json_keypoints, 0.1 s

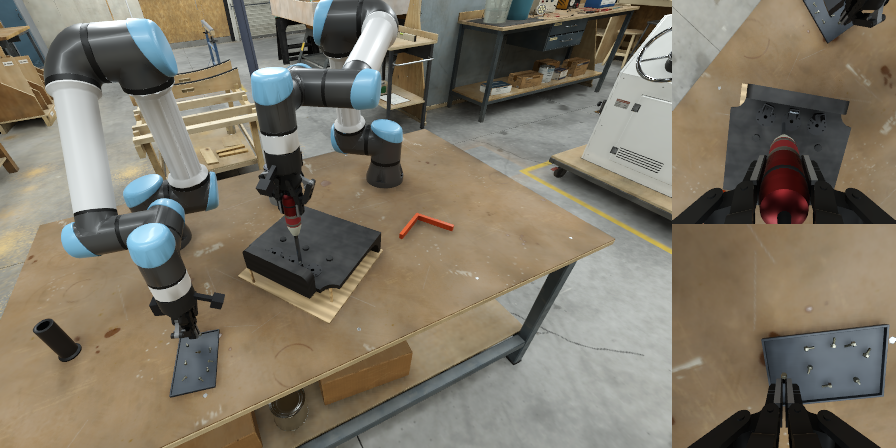R 504 -370 51, -2 -4 -100, 95 -33 0, 2. L 436 -72 269, 1 -1 -100, -73 -69 0, 37. Camera 1076 -218 724, -72 29 -63, 41 91 -5
{"right": {"points": [505.6, -365.5, 170.9, 492.9, -366.7, 51.0, 514.2, -374.0, 51.0]}, "left": {"points": [435.4, -70.9, 389.0, 415.2, -91.6, 269.1, 456.8, -52.1, 269.0]}}

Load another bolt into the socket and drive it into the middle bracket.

{"right": {"points": [505.7, -365.4, 170.9, 493.3, -366.7, 51.1, 514.0, -373.8, 51.0]}, "left": {"points": [434.4, -70.8, 386.0, 417.9, -87.9, 266.1, 452.1, -55.5, 266.0]}}
